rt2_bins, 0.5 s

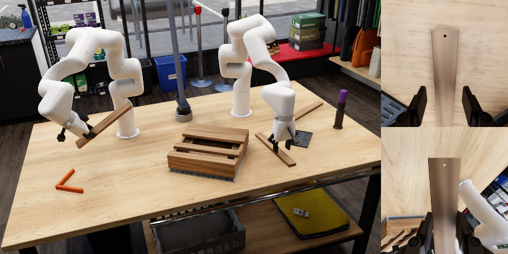R 335 -502 203, -49 44 -75, -87 -26 41, 37. L 532 336 53, -1 0 -100, 8 -100 0, 56. Camera 1753 -376 946, -85 20 -49, 26 96 -6

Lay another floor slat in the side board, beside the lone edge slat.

0 158 189 156 179 140 154 255 129 128 128 128 128 128 94
